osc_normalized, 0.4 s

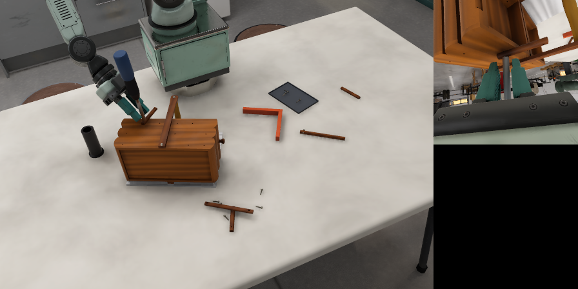R 328 -248 189, 60 41 -68, -56 83 0, 22. Camera 1240 -337 920, -67 22 -70, 39 92 -8

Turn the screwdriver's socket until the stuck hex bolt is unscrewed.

[0.002, -0.003, -0.001, -0.004, -0.002, 0.001, 1.00]
